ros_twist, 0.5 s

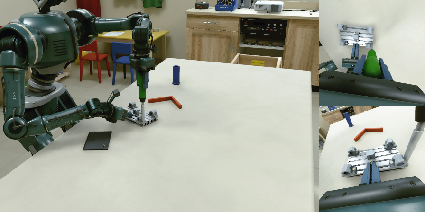R 396 18 33, 30 83 -46, 94 -34 0, 3. L 481 -9 197, -1 0 -100, 87 -50 -1, 36. Base. Camera 1052 -1245 682, -34 85 -39, 93 37 -1

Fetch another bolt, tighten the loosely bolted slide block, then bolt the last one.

right_twist: {linear: {x: 0.000, y: 0.000, z: 0.000}, angular: {x: 0.00, y: 0.00, z: 0.00}}
right_gripper: {position: 0.000}
left_twist: {linear: {x: -0.034, y: 0.014, z: 0.052}, angular: {x: 0.00, y: 0.00, z: 0.00}}
left_gripper: {position: 0.026}
cmd_vel: {linear: {x: 0.000, y: 0.000}, angular: {z: 0.000}}
